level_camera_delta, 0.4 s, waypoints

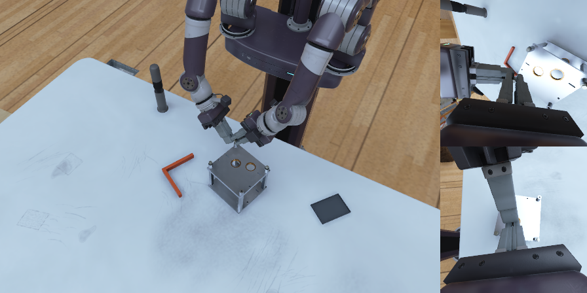R 25 881 659, 50 76 -42, -49 -16 -86, 4. L 52 867 648, -59 78 21, 63 61 -48, 11. Base. Camera 1863, 0 81 58, 100 0 0

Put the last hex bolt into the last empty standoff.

R500500500499500500512 L500500500500500500490 B500500500
